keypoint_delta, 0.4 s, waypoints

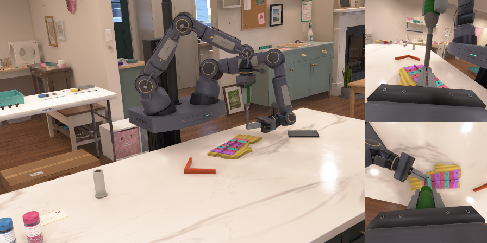R 273 447 1824, -1 100 1, -58 0 -82, 29. L 280 581 1826, -92 1 -38, -38 -1 92, 3. Base. Camera 1434, -2 28 96, 100 7 0

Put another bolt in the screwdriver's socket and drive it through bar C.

R501502502485500476519500524 L500492500502512496498512504 B500500500
